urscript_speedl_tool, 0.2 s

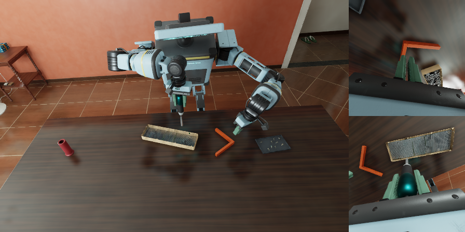R -22 638 745, 0 100 -1, -96 0 27, 34. L 257 791 676, -31 95 8, -80 -21 -57, 7. Base. Camera 887, -6 69 72, 100 8 0

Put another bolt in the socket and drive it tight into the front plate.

speedl(in_tool([-0.046, -0.067, -0.037, 0.00, 0.00, 0.00]), a=5) # right
rq_move(209) # right
speedl(in_tool([0.146, -0.150, -0.032, 0.13, 0.24, -1.44]), a=5) # left
rq_move(235) # left
set_base([0.000, 0.000, 0.00])
